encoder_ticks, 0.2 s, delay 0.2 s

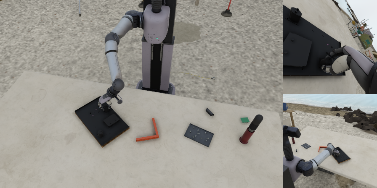R joints 96 17 51 53 81 73 -69, 644 -198 43, 1 2 -100, 36 -93 -2, 21, tips 13 22 105, 19 56 105, 5 55 105, -8 36 47. Torso joints 712. Base. Camera 1398 211 1125, -64 -15 -76, -22 98 -1
3136,2239,2630,2650,2968,2875,1260,21,13,22,105,19,56,105,5,55,105,-8,36,47,712,0,0,2048

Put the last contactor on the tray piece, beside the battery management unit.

3132,2237,2629,2650,2967,2873,1264,6,13,32,102,19,50,103,5,50,103,-8,35,48,712,0,0,2048
